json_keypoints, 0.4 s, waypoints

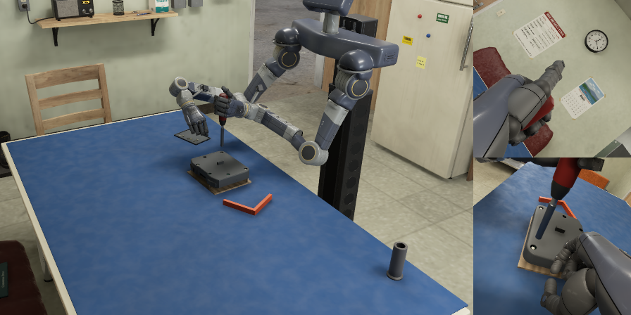R 497 -183 863, -22 19 -96, 15 98 16, 1, tips 18 35 106, 18 59 108, 6 44 73, -10 40 65, -21 39 59. L 496 -132 1056, 73 -62 28, -58 -78 -22, 0, tips 69 -94 79, 21 -46 90, 5 -35 79, -11 -30 65, -27 -39 72. Base. Camera 1362 1496 1728, -46 -76 -45, -86 51 2
{"right": {"points": [524.1, -205.0, 978.0, 495.9, -192.8, 861.6, 499.0, -172.4, 864.8], "thumb": [17.8, 35.5, 106.4], "index": [18.5, 58.9, 107.6], "middle": [6.4, 43.7, 73.1], "ring": [-9.7, 40.1, 64.8], "little": [-21.2, 39.1, 58.9]}, "left": {"points": [408.3, -57.2, 1021.9, 490.1, -139.7, 1053.6, 501.7, -124.1, 1058.0], "thumb": [68.8, -93.6, 79.0], "index": [21.5, -46.3, 89.5], "middle": [5.1, -35.4, 79.4], "ring": [-11.1, -29.5, 65.5], "little": [-27.4, -38.8, 72.4]}, "base": [0.0, 0.0, 0.000]}

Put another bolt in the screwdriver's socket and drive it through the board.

{"right": {"points": [506.1, -288.2, 979.2, 475.3, -282.5, 862.9, 477.3, -260.5, 865.5], "thumb": [17.8, 34.3, 106.8], "index": [18.4, 59.6, 107.9], "middle": [6.4, 43.7, 74.6], "ring": [-9.7, 40.2, 65.2], "little": [-21.0, 39.1, 59.4]}, "left": {"points": [406.7, -57.5, 1030.0, 488.0, -140.2, 1062.5, 499.7, -124.4, 1067.2], "thumb": [64.8, -95.2, 79.6], "index": [21.5, -45.0, 85.1], "middle": [5.1, -36.6, 72.7], "ring": [-11.1, -31.6, 60.8], "little": [-27.5, -39.4, 70.4]}, "base": [-0.2, 0.1, 0.000]}
